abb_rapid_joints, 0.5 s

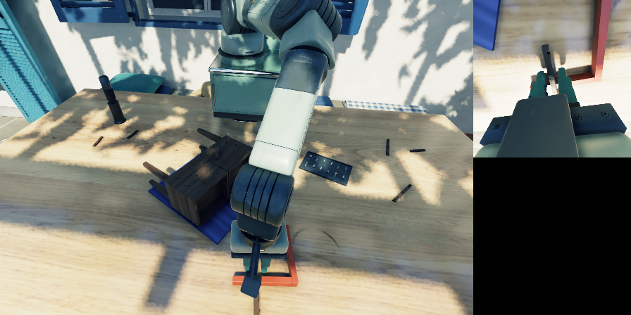R joints -28 79 -41 61 53 57 157, 611 78 35, 0 2 -100, -12 99 2, 22. Camera 816 61 502, -74 -9 -66, -14 99 1
MoveAbsJ [-28.3,79.5,-41.3,61.2,52.8,56.5,156.9], vmax, fine, tool0;
g_MoveTo 22.5;

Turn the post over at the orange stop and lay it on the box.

MoveAbsJ [-27.2,79.1,-40.2,61.2,53.5,56.8,155.6], vmax, fine, tool0;
g_MoveTo 0.5;
